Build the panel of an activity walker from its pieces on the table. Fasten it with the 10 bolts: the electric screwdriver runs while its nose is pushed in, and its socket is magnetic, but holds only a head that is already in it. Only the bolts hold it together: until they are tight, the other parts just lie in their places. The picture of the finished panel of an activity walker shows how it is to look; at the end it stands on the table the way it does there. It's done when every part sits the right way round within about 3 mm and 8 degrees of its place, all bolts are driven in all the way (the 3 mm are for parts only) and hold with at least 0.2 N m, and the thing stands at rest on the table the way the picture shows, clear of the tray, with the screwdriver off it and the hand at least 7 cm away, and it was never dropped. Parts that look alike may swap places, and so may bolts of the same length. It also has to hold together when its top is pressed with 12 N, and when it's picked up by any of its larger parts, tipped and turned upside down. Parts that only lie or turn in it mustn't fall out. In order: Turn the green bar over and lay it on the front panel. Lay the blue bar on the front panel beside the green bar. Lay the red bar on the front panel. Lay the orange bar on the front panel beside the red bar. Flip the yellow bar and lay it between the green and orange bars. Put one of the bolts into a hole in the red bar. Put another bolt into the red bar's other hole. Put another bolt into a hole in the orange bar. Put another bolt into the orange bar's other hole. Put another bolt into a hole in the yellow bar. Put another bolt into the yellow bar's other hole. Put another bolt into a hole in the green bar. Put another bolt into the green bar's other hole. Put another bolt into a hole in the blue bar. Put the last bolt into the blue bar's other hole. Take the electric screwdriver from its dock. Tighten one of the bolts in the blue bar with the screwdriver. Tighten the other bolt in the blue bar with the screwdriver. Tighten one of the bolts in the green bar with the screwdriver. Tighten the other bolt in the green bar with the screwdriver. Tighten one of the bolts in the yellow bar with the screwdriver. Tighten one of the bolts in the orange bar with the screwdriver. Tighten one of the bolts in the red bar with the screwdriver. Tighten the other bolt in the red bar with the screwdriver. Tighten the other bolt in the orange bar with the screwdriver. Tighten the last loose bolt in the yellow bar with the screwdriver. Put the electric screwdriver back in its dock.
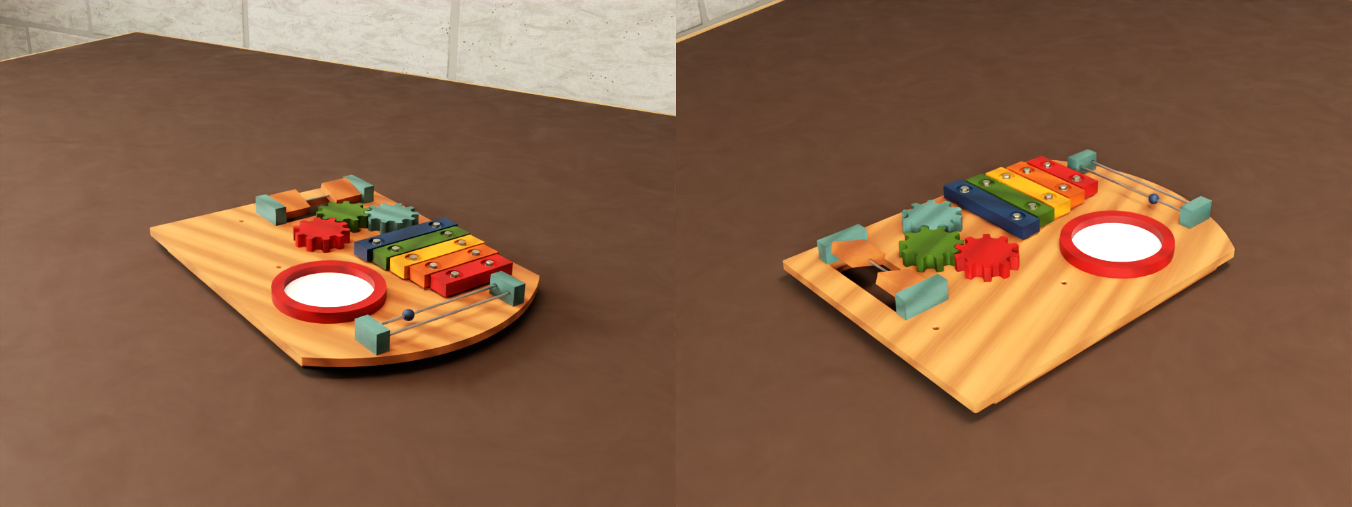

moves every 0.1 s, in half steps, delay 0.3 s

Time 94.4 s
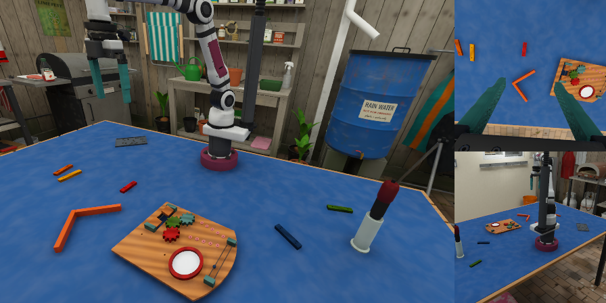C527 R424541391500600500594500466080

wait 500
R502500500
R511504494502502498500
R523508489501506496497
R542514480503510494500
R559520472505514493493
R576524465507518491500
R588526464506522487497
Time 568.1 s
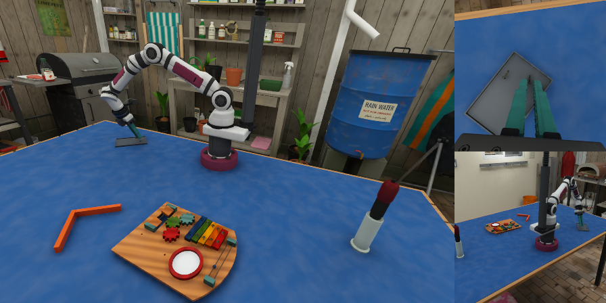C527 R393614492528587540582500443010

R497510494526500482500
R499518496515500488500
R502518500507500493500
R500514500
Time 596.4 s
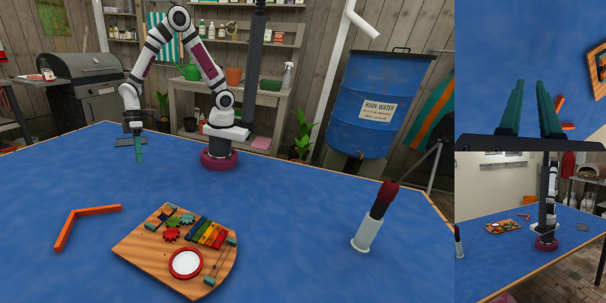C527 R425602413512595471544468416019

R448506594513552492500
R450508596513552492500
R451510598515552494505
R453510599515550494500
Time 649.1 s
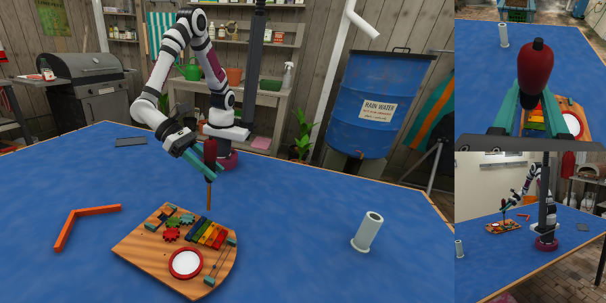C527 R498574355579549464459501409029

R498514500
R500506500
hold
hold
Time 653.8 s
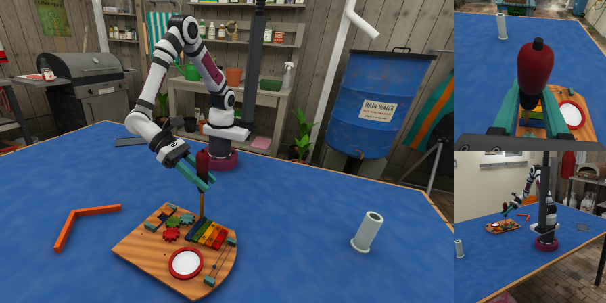C527 R495582355579550464459501409029

R502504500
hold
hold
hold
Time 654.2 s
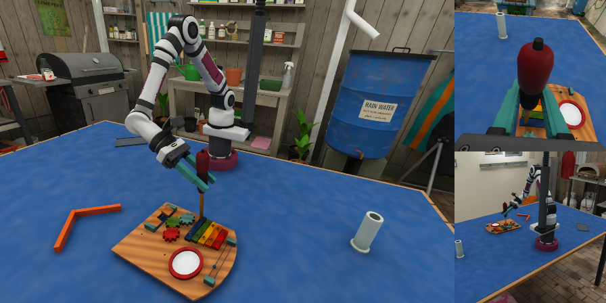C527 R495582355579550464459500409029

hold
hold
R502504500
hold
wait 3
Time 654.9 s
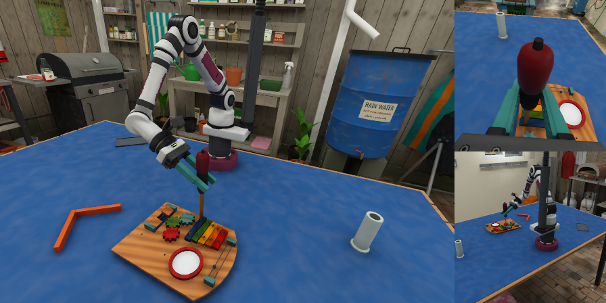C527 R495582355579550464458500409029

hold
R502504500
hold
hold
R500504502500500498500
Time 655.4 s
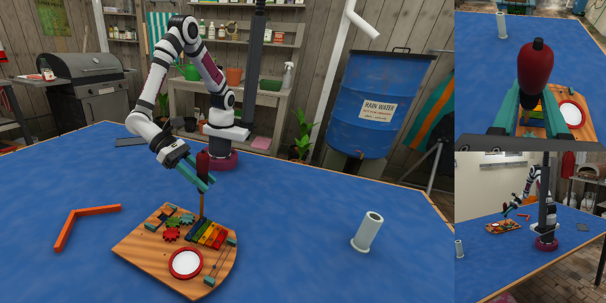C527 R495582355579550464458500409029

hold
hold
hold
hold
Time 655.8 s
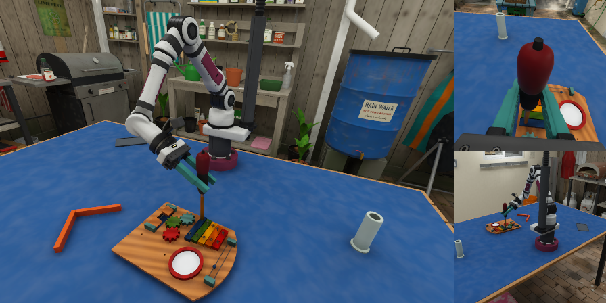C527 R495583355579549464458501409029

R500504500
hold
hold
hold
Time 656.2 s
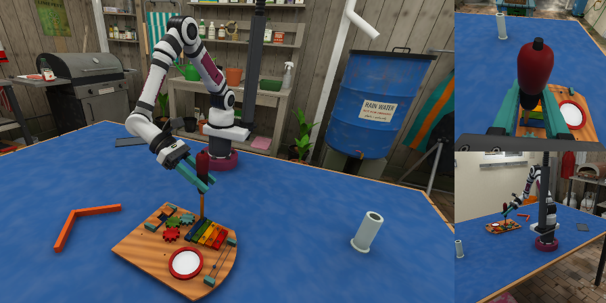C527 R495583355579549464458501409029

hold
R500504500
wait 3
R500504500
hold
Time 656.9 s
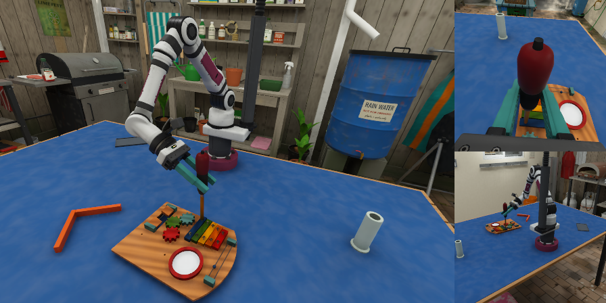C527 R495583355579549464458501409029

hold
hold
R500504500
hold
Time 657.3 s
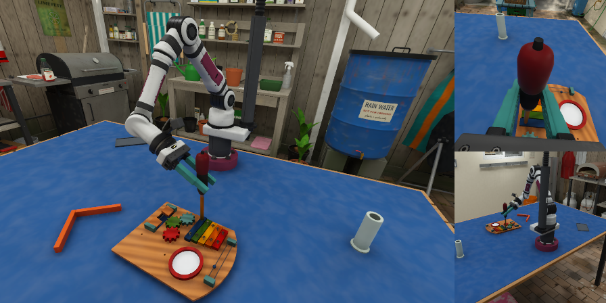C527 R495583355579549464458501409029

hold
R500504500
hold
hold
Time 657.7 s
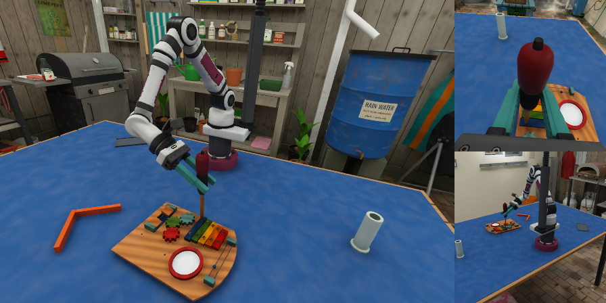C527 R495583355579549464458501409029

R500504500
hold
hold
hold
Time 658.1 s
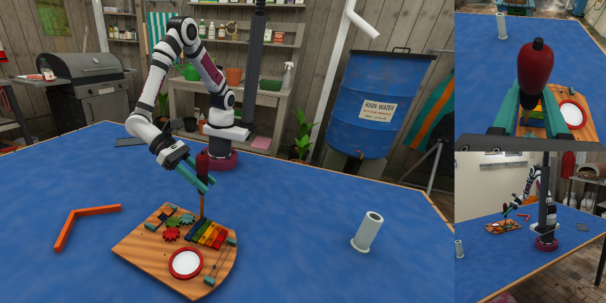C527 R495583355579549464458501409029

R500504500
hold
hold
R500504500
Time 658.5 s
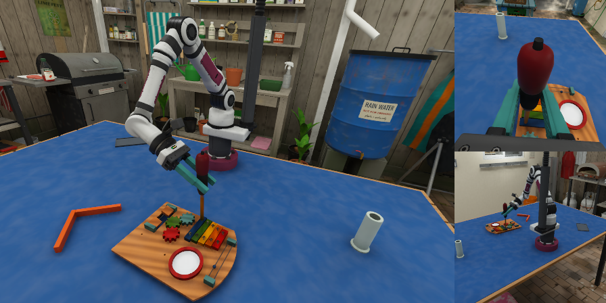C527 R495583355579549464458501409029

hold
hold
hold
hold
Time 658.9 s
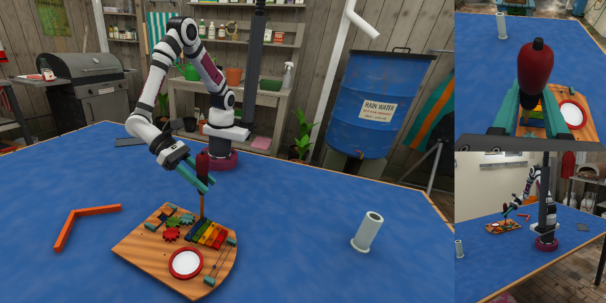C527 R495583355579549464458501409029

hold
hold
hold
hold
